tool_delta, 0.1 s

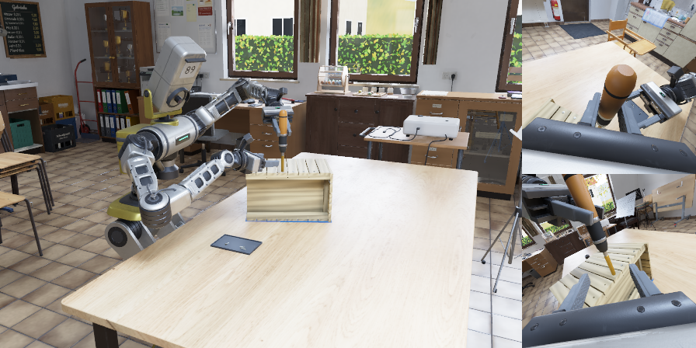R 22 409 1515, 71 18 68, 67 12 -73, 70. L 80 319 1562, 20 51 -83, -97 0 -24, 30. Base. Camera 662, 0 29 96, 100 0 0

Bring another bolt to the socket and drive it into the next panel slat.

R480503484495486530500 L508502495500500500471 B500500500
